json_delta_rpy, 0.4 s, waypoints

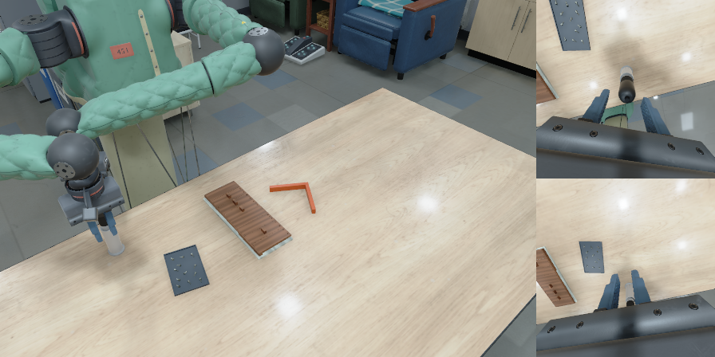R 718 -366 1032, 0 0 -100, -3 -100 0, 22. L 518 -329 979, 0 1 -100, -51 -86 -1, 56. Base. Camera 1422 -450 1693, -61 46 -65, 62 78 -2

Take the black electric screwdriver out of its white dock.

{"right": {"position": {"x": 0.3, "y": 0.2, "z": -0.2}}, "left": {"position": {"x": -0.6, "y": -2.7, "z": -62.7}}, "base": {"forward": 0.0, "left": -0.1, "turn_left": 0.0}}
